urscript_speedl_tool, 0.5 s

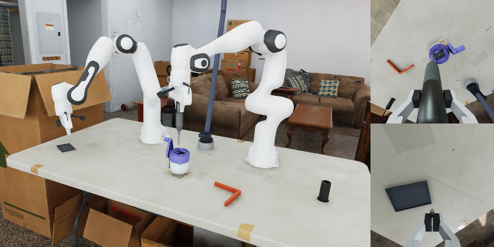R -651 550 1579, 16 98 -8, 48 -15 -87, 2. L -14 313 1299, 1 100 0, -38 0 93, 33. Camera 662, 1 28 96, 100 -4 0

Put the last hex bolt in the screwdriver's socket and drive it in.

speedl(in_tool([0.121, 0.175, 0.014, -0.35, 0.31, 0.36]), a=5) # right
rq_move(254) # right
speedl(in_tool([0.000, 0.000, 0.000, 0.00, 0.00, 0.00]), a=5) # left
rq_move(191) # left
